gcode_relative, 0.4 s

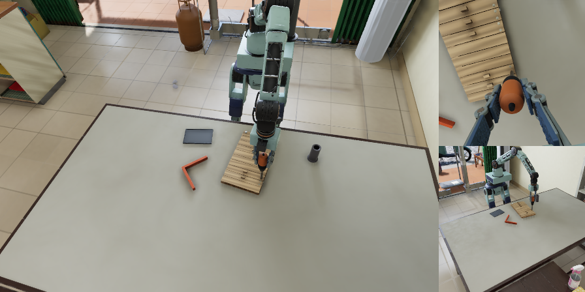R 626 103 163, 1 1 -100, 15 99 1, 37. Base. Camera 1201 130 1025, -57 -20 -80, -23 97 -8

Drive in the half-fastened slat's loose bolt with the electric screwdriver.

G91 G1 X0.1 Y-0.5 Z-4.1 A0.0 B0.0 C0.0 S27.1
